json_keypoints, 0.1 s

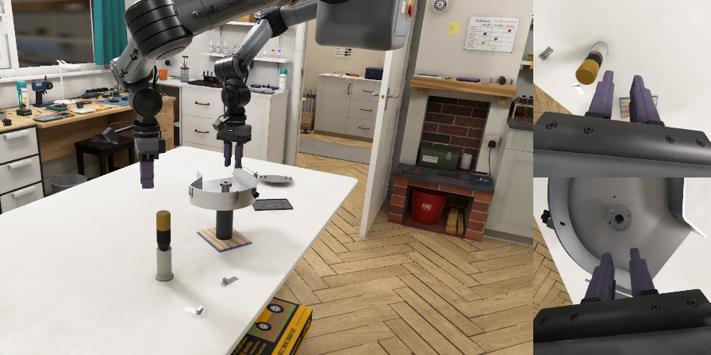R 358 -20 240, 0 3 -100, 100 10 0, 23. L 451 277 252, 1 1 -100, 70 -71 0, 24. Base. Camera -234 1131 652, 36 -87 -33, -91 -40 6
{"right": {"points": [358.1, -23.3, 360.4, 336.2, -22.3, 240.5, 379.2, -18.1, 240.4]}, "left": {"points": [449.7, 276.9, 372.1, 466.2, 261.6, 252.1, 435.0, 293.3, 252.1]}, "base": [0.0, 0.0, 0.000]}

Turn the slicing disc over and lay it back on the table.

{"right": {"points": [357.3, -68.8, 360.4, 335.3, -63.1, 240.6, 378.4, -65.6, 240.3]}, "left": {"points": [449.7, 276.6, 372.0, 466.1, 261.4, 252.1, 434.9, 293.0, 252.0]}}
